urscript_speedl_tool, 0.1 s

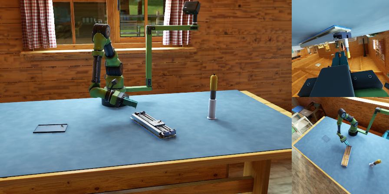R -58 487 1561, 95 30 -10, 10 0 99, 6. Camera 570, 0 28 96, 100 0 0

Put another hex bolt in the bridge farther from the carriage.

speedl(in_tool([0.022, 0.103, 0.113, -0.18, -0.48, 0.00]), a=5)
rq_move(255)
